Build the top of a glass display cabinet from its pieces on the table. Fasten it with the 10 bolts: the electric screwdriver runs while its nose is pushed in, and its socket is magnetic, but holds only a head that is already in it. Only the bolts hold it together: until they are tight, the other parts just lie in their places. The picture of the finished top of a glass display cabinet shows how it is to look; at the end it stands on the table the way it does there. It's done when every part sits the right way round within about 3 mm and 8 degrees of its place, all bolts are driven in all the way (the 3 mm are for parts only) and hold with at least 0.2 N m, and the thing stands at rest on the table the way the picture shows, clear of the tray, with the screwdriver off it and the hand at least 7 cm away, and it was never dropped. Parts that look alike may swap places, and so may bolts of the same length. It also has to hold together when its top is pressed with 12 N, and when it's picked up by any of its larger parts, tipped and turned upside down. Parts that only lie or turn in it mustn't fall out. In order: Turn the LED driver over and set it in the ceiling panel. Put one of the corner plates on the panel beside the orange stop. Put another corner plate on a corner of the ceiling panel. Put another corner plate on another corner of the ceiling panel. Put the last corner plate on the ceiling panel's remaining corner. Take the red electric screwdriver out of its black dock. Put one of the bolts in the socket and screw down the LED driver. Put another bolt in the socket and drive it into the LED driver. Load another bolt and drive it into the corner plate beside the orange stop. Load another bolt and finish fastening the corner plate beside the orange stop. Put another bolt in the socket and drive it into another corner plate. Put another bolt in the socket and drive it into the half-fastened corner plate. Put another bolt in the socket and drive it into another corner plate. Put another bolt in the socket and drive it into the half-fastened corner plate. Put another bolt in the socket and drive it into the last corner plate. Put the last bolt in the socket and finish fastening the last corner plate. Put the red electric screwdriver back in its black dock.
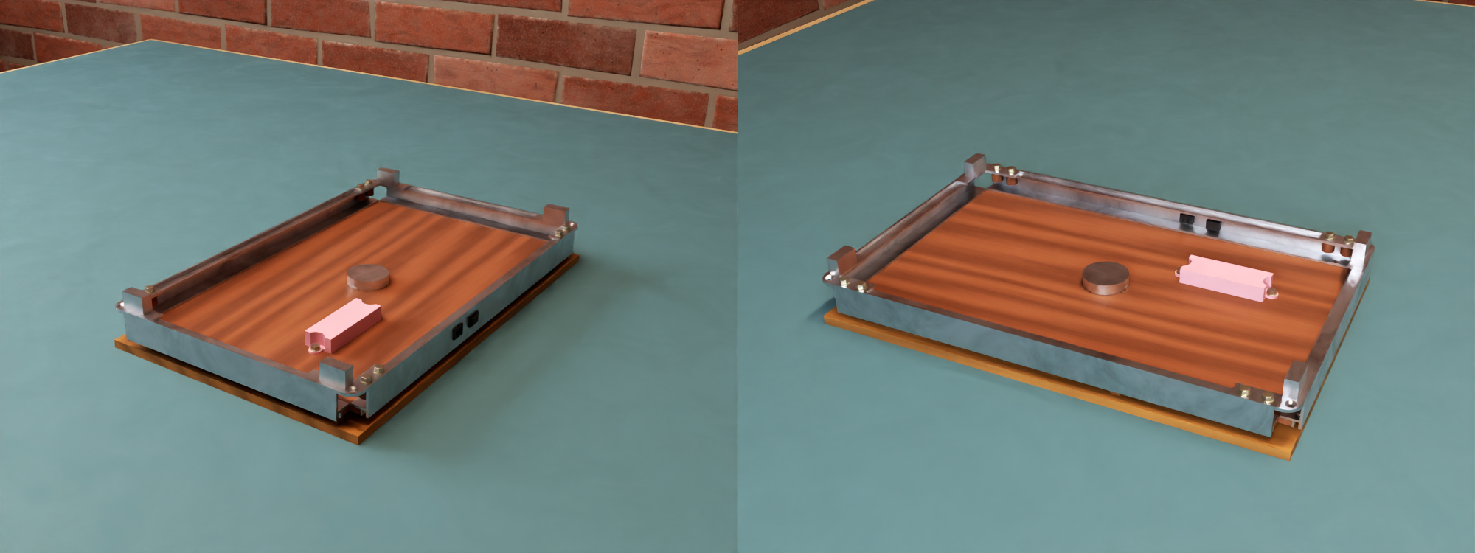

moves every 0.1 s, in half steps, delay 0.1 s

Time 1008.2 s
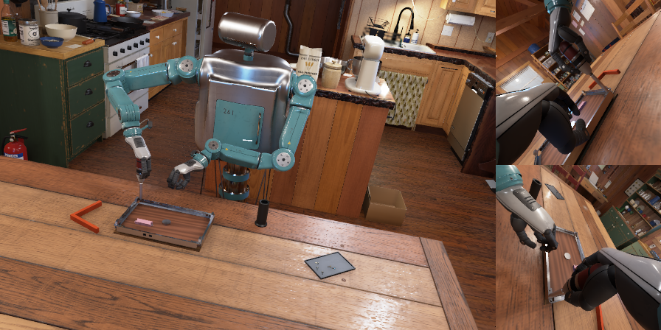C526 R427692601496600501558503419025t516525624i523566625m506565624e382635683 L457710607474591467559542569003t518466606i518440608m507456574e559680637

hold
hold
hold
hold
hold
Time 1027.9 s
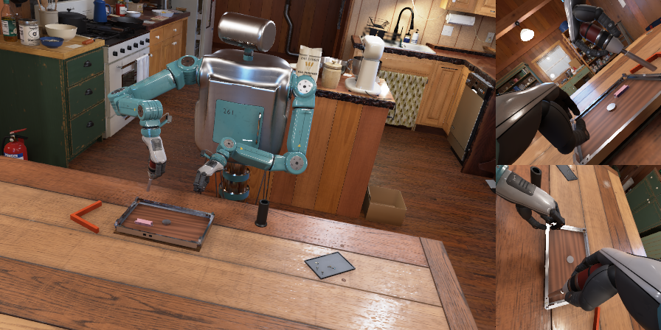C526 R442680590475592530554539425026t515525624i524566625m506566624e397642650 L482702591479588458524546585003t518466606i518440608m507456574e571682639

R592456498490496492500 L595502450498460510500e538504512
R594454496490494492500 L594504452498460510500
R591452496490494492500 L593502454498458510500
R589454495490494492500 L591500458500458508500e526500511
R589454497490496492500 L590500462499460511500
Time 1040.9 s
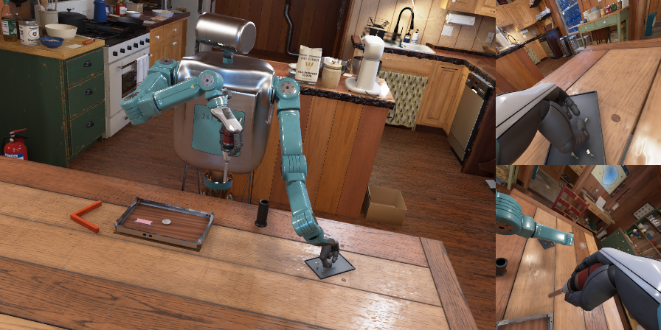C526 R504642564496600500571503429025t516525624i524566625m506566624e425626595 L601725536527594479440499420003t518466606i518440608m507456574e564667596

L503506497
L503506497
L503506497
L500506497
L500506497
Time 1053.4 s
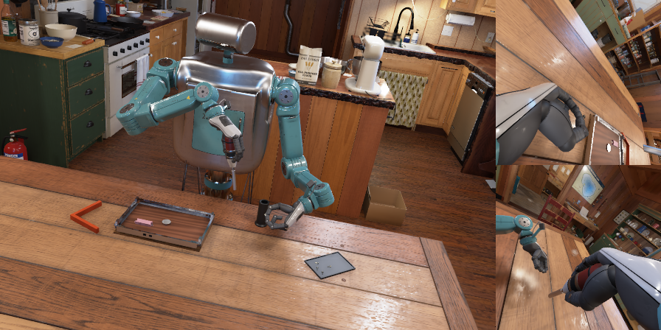C526 R508648566514599491563484424025t515525624i524566625m506566624e420638598 L537694557402503517512439579000t519461606i520449607m507455563e572687639

L411474515469566544500e483478410
L423476513474560540500e481472407
L434476511477552537500e479466411
L447478507479544530500
L464482505483532523500e478466434
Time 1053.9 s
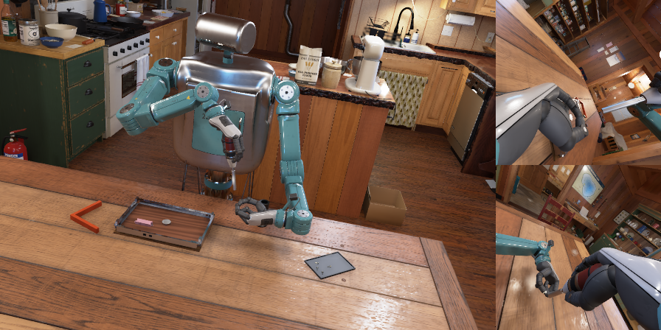C526 R508648565514599491563484424025t515525624i524566625m506566624e420638598 L515686563434481573575480563000t518461606i520449607m507455563e565679612

L481490503492516512500
R500498500 L497498500
Ri498486495
hold
hold
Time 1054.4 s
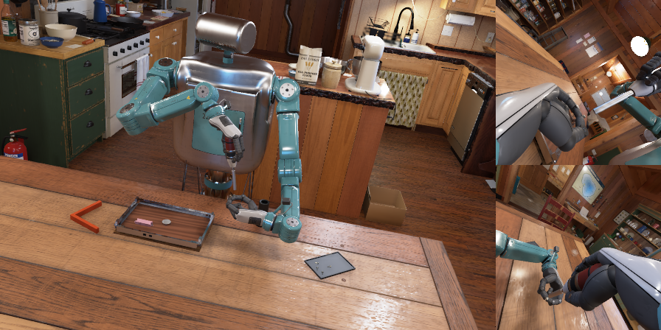C526 R508648566514599491563484424025t515525624i524566625m506566624e420638598 L512684564444480580583489555000t518461606i520449607m507455563e564676608

Ri498486496
hold
Lt500495497
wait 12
Rt503533487
hold
hold
hold
hold
hold
hold
Li500503498
hold
hold
hold
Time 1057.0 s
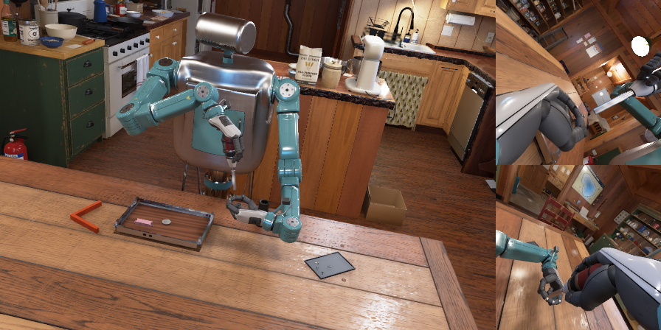C526 R508648565514599491563484424025t515525624i524566625m506566624e420638598 L512684564444480580583489555000t518461606i519449607m507455563e564676608

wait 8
Lt501495496
hold
hold
hold
hold
hold
Rm500487494
hold
hold
hold
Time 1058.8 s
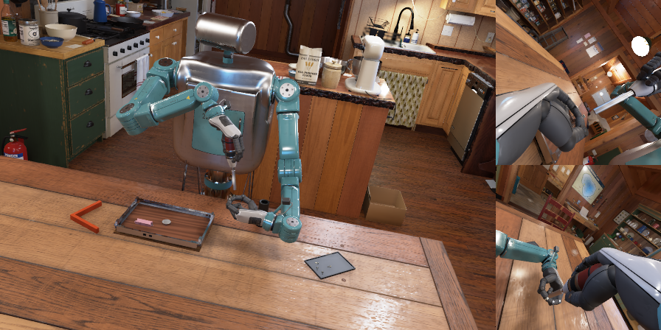C526 R508648565514599491563484424025t515525624i524566625m506566624e420638598 L512684564444480580583489555000t519461606i519449607m507455563e564676608

hold
hold
hold
hold
hold
Li500503499
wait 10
Rt504533487
hold
L500496500
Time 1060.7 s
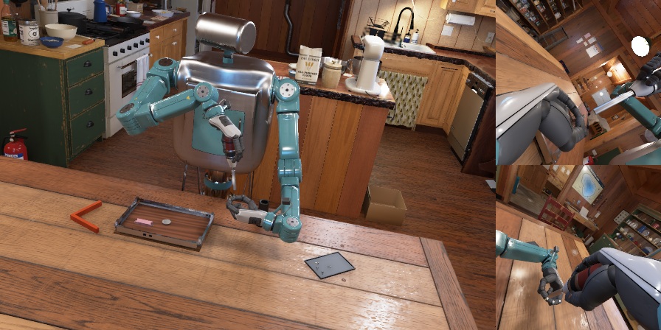C526 R508648565514599491563484424025t516525624i524566625m506566624e420638598 L512684564444480580583489555000t519461606i519449607m507455563e564676608

Rt503533487 L500492500
Rm500487495 L501488499
L503486500
L501486499
L501490499
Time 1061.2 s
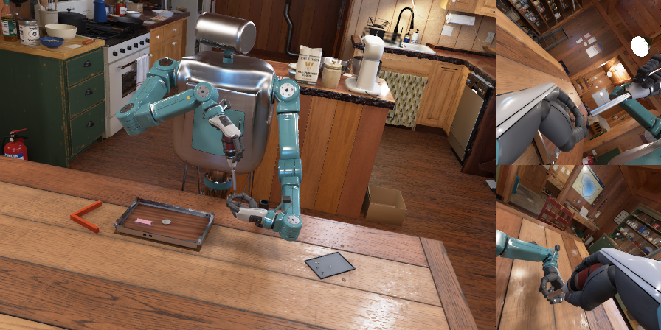C526 R508648565514599491563484424025t516525624i524566625m506566624e420638598 L513682564444480580583489555000t519461606i519449607m507455563e564677608

L501492499
L500492500
hold
L500496500
L499498501
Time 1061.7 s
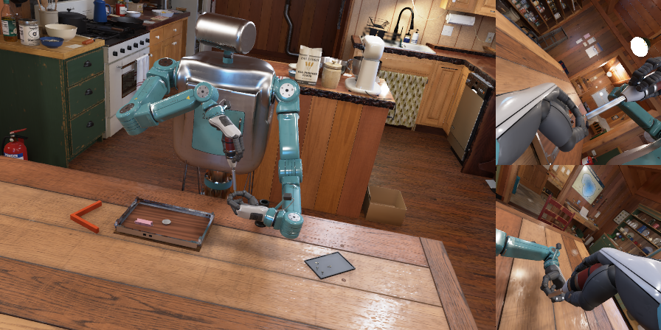C526 R508648565514599491563484424025t516525624i524566625m506566624e420638598 L513680564444480580583489555000t519461606i519449607m507455563e564677609

hold
hold
L499500501
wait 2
L500498503
hold
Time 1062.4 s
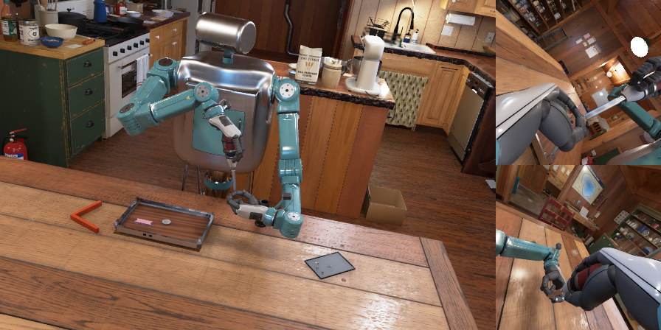C526 R508648565514599491563484424025t516525624i524566625m506566624e420638598 L512680564444480580583489555000t519461606i519449607m507455563e564677609

L500498503499506499500
L500498500496514496500e510482475
L499500499496518493500
L499500499497518494500
L499498501500514497500e499478472
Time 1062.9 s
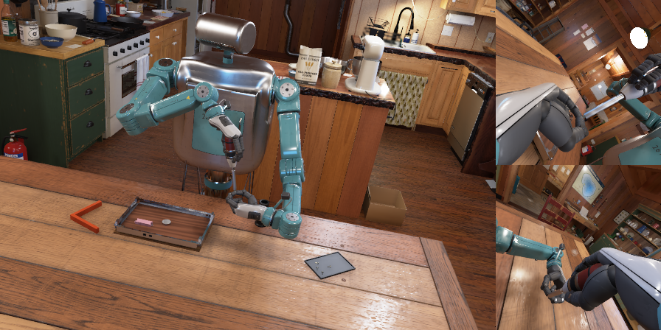C526 R508648565514599491563484424025t516525624i524566625m506566624e420638598 L513680564452484586588487546000t519461606i519449607m507455563e565673603

L500498500t500494496
L501500499499502499500
L500500500
hold
hold
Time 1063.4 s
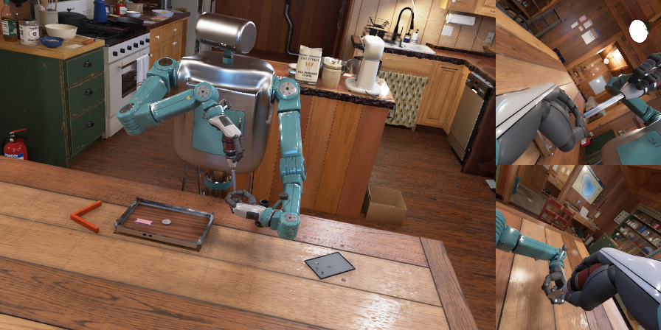C526 R508648565514599491563484424025t516525624i524566625m506566624e420638598 L513679565455484588589487543000t518461606i519449607m507455563e565671601

hold
hold
hold
hold
hold
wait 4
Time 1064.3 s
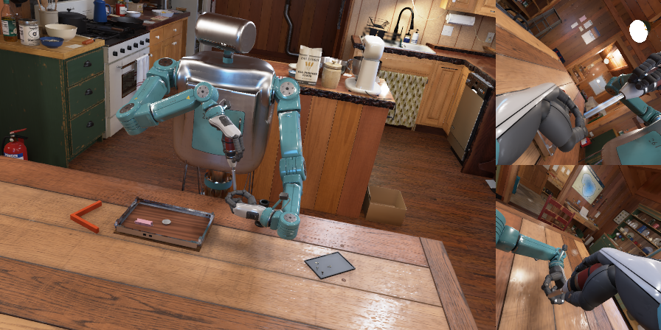C526 R508648565514599491563484424025t516525624i524566625m506566624e420638598 L513679565455484588589487543000t518461606i519449607m507455563e565671601

hold
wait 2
L500500500500496500500
L500500500499490501500
L501500501497484503500
L501500501497482503500
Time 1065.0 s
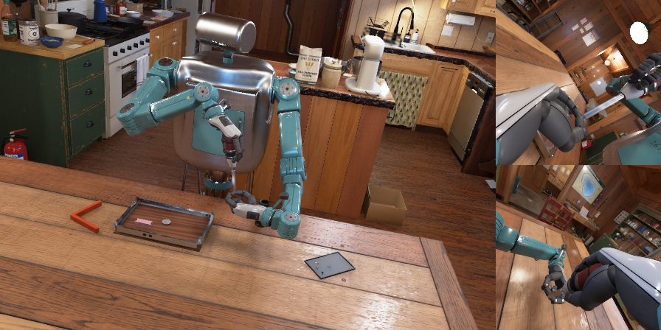C526 R508648565514599491563484424025t516525624i524566625m506566624e420638598 L513679564452485587588487546000t518461606i519449607m507455563e566673603

L501498501497478503500
L501498501494472503500
L501500501494468503500
L501500501494466503500
L501500501494464505500t501495497
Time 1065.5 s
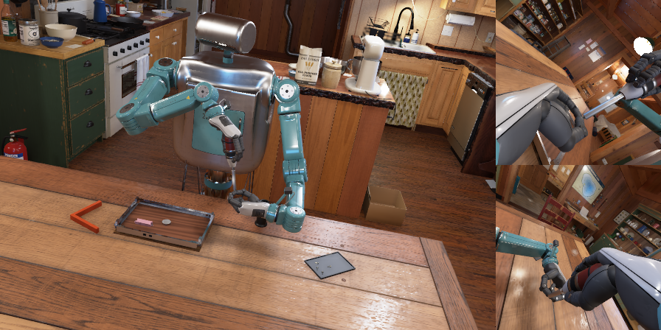C526 R508648565514599491563484424025t516525624i524566625m506566624e420638598 L512679564434487574576491565000t518461606i519449608m507455563e570679615

L501500501494464505500
L501500501493466504500
L501500501493466504500
L500500503497476503500
L499498501501496501500
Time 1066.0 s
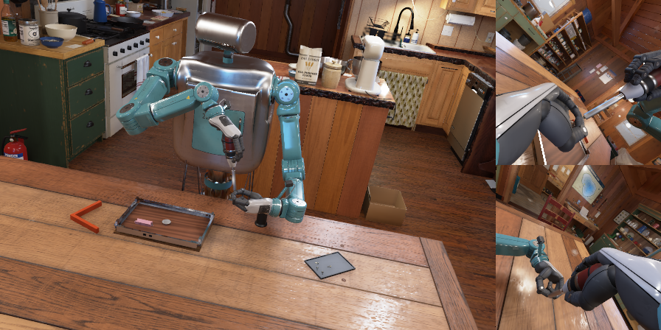C526 R508648565514599491563484424025t516525624i524566625m506566624e420638598 L512680563413488549549499587000t518461606i519449608m507455563e570686633

L499498499503514500500
L499500499504526499500
L499500499504524496500
hold
hold
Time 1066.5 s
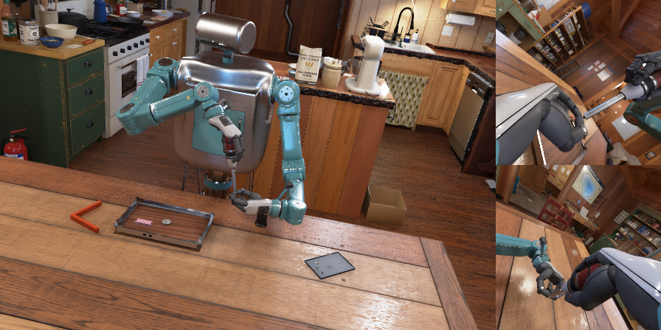C526 R508648565514599491563484424025t516525624i524566625m506566624e420638598 L512679564420488559560496580000t518461606i519449608m507455563e571684626

hold
hold
hold
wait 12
L500500500499496501500
L501500501497490503500
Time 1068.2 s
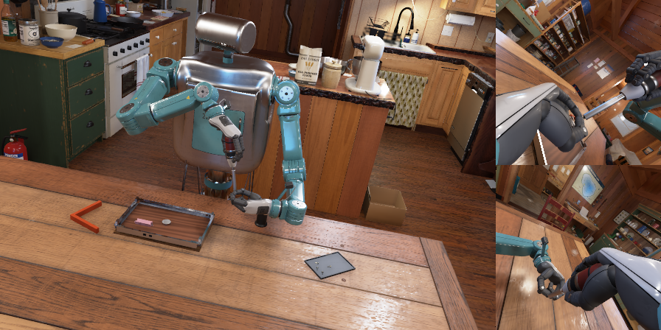C526 R508648565514599491563484424025t516525624i524566625m506566624e420638598 L512679564420488559560495580000t518461606i519449608m507455563e571684626

L501500501497484503500
L500498503499482501500
L499498501496478501500
L500500500494470503500e496514552
L501500501493464504500e503512562
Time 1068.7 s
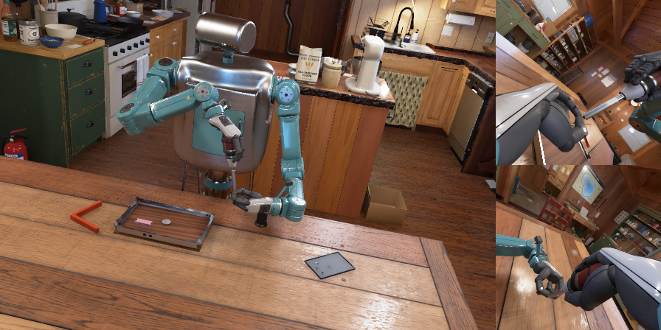C526 R508648565514599491563484424025t516525624i524566625m506566624e420638598 L511679563412489545546499589000t518461606i519449608m507455563e570687636

L503498503493462504500e505508565
L501498504493462504500e501504564
L501500504494464505500e496502561
L500500503494464505500e490502558
L500500503493462504500e483502556
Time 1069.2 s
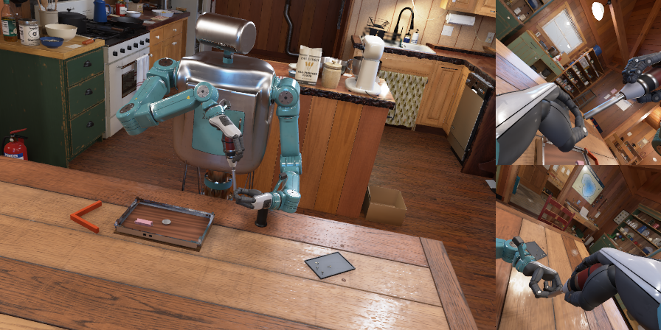C526 R508648566515599491563484424025t516525624i524566625m506566624e420638598 L512679563402487517517506598000t518461606i519449608m507455563e570688649

L500500503494474503500
Rt502533487 L500498500499494501500e504498507
R500498500 L499498499503512500500
L499498499506526497500i501504498
L500498500504524496500
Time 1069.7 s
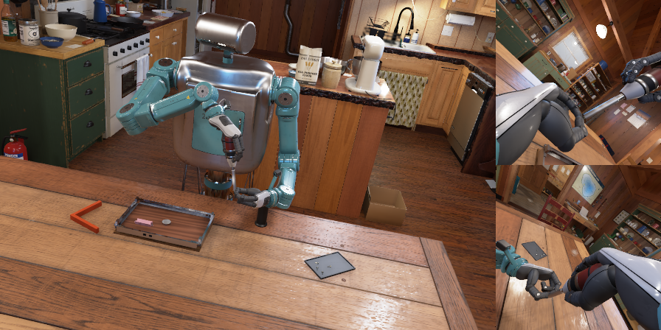C526 R508648565514599491563484424025t515525624i524566625m506566624e420638598 L511679562401486506505508600000t518461606i519449608m507455563e572687653

L500498500501514499500
L500500500500504500500
hold
hold
hold
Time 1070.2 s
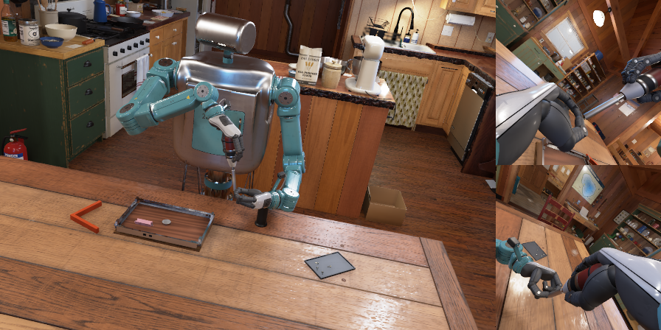C526 R508648565515599491563484424025t515525624i524566625m506566624e420638598 L512679563402487514514507599000t518461605i520449608m507455563e574687650

hold
hold
Rt503533487
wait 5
Lt502495498
hold
hold
Li501504497
hold
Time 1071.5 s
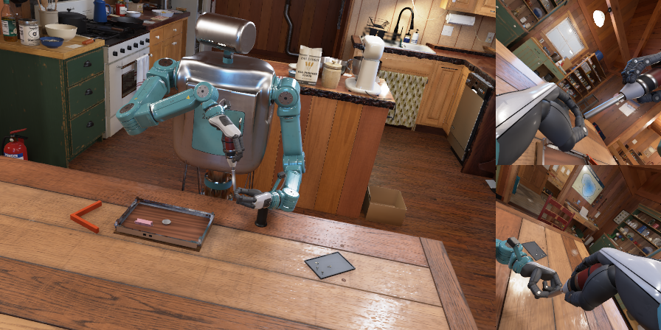C526 R508648565514599491563484424025t516525624i524566625m506566624e420638598 L512679563402487514514507599000t518460606i520449608m507455563e574687650

L500498500501506499500
L499498499501512499500
L499498499503516497500
L497498500504518499500
L497498500504522499500
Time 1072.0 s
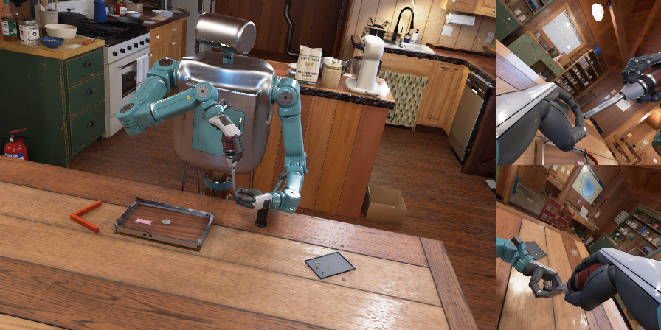C526 R508648565514599491563484424025t515525624i524566625m506566624e420638598 L512679563403488521521505598000t519461606i520449607m507455563e576686646

L497498500506528497500
L499500499506530495500i500504498
L499500499504532496500
L499500499506532497500
L499500499506528497500
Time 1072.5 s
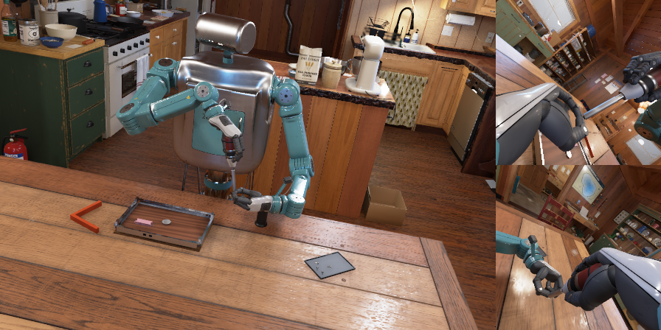C526 R508648565514599491563484424025t515525624i524566625m506566624e420638598 L512679564412488547547499588000t519461606i520449607m507455563e580683631

L499498499503512497500
L500498500499494499500
L500498503496480501500
L500500503494474503500
L501500501496480501500t501494497i500505498
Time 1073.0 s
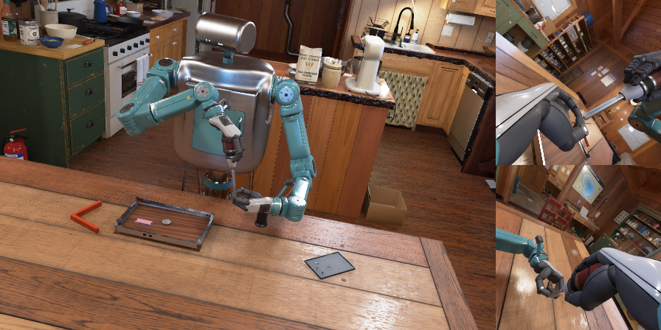C526 R508648565514599491563484424025t515525624i524566625m506566624e420638598 L512679563413488549549498587000t519461606i520449607m507455563e580683631

hold
hold
hold
hold
hold
hold
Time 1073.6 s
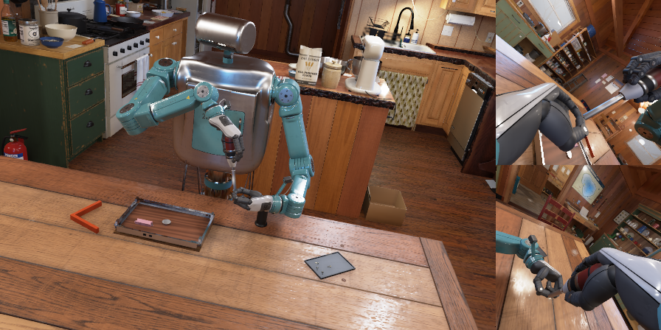C526 R508648565514599491563484424025t516525624i524566625m506566624e420638598 L512679563409489541541500591000t519461606i519449608m507455563e579684636

hold
hold
hold
hold
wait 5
Li501505497
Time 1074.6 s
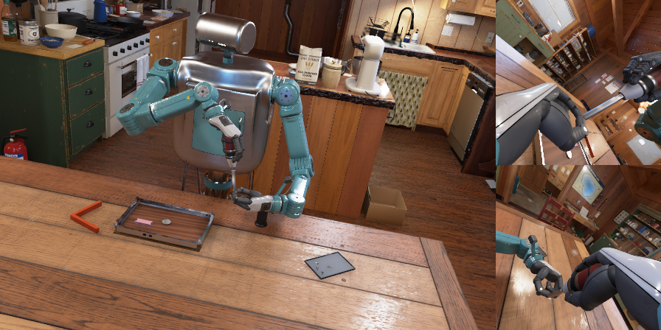C526 R508648565514599491563484424025t516525624i524566625m506566624e420638598 L512679563409489541541500591000t519461607i519449608m507455563e579684636

Rt504533487
L500500500499500499500t500495497i501504497
L501498499495500488500
Ri497485495 L503498500490500480500i501503498
L503498500490500480500t500496497
Rt503533487 L503502500492498483500
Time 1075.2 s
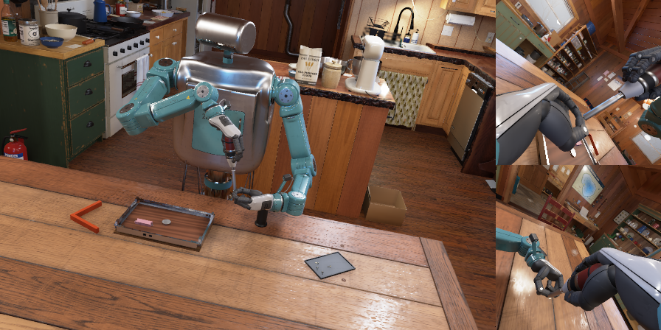C526 R508648565514599491563484424025t516525624i523566625m506565624e420638598 L512679563409499541541501591000t519461606i520449608m507455563e583682635

L503510497
Ri498486495 L504518499
L503520497
Rt502533487 L503516497m500500501
L501508499
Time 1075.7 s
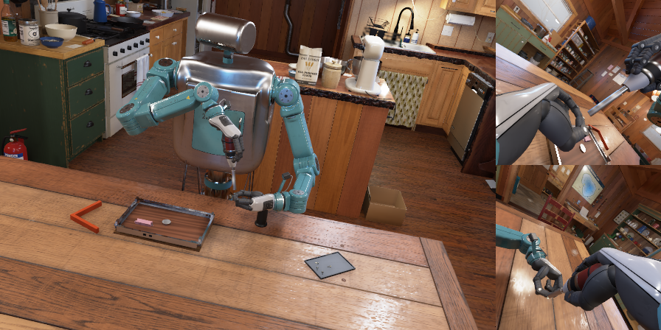C526 R508648565514599491563484424025t516525624i523566625m506565624e420638598 L513683563409505540541501591000t519461606i520449608m507455563e583682635

hold
Lt501496498
hold
hold
hold
